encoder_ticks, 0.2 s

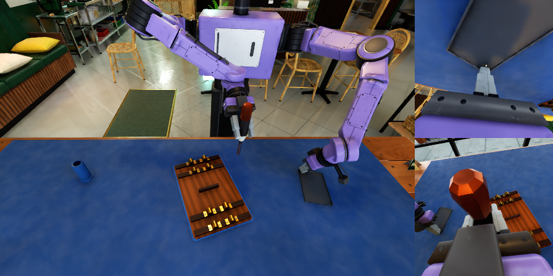R joints 115 17 58 121 14 76 -89, 513 28 228, 81 22 -54, 26 -96 0, 35. L joints 101 44 40 82 105 76 21, 464 303 22, -34 -16 -93, 42 -91 0, 0. Torso joints 750. Base. Camera 989 -58 634, -74 -5 -68, -9 100 2
3359,2242,2711,3422,2204,2917,1038,35,3196,2554,2501,2985,3243,2917,2287,0,750,0,0,2048

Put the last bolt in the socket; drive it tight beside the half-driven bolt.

3361,2242,2711,3423,2205,2918,1037,26,3191,2549,2503,2970,3246,2922,2277,0,750,0,0,2048
